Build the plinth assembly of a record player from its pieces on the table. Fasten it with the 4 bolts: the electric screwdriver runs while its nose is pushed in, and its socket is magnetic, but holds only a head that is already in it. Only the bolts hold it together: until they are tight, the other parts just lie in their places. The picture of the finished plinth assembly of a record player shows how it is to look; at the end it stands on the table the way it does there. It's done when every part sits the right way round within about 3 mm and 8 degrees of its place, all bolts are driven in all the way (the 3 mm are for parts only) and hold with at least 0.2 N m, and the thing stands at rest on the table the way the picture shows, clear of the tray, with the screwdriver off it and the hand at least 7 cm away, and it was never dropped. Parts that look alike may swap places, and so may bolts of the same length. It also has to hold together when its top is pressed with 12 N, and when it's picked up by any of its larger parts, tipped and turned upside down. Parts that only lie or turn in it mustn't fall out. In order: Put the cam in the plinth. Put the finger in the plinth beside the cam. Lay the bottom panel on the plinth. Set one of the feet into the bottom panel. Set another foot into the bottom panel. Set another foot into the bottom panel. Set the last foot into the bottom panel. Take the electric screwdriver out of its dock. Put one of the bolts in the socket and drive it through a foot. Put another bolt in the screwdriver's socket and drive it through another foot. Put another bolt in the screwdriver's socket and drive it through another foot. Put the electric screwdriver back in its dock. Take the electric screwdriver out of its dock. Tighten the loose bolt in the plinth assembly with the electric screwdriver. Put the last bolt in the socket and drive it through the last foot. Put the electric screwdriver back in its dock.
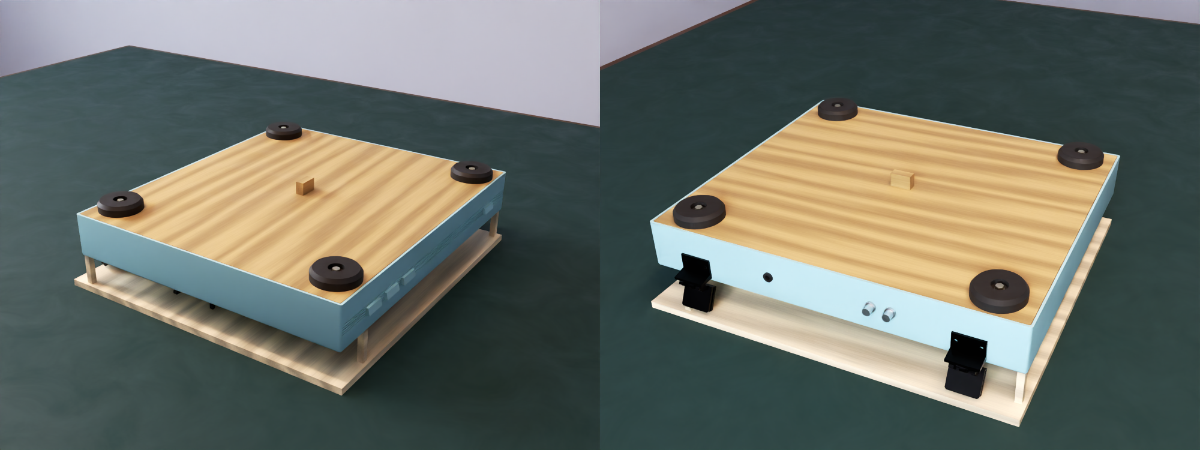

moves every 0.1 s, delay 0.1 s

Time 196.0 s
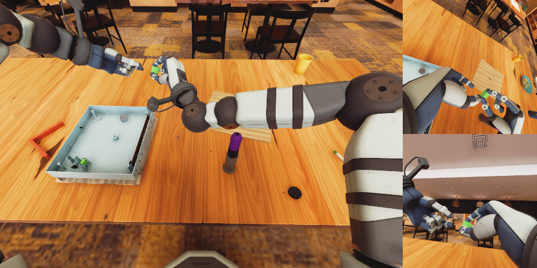C550 R472565357424531557524432569005t513527604i513552605m506538553r491536547e569545298 L461564359596529496517433428011t513478605i512444605m506463562r492466555e400545276 E500550

L502499499
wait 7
Ri502490497
hold
hold
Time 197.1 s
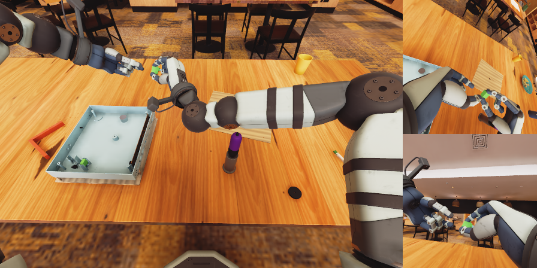C550 R472565357424531557524432569005t513527604i513552606m506538553r491536547e569545298 L461564359596529496517433428011t513478605i512444605m506463562r492466555e400545276 E500550

Rt501508498
hold
hold
hold
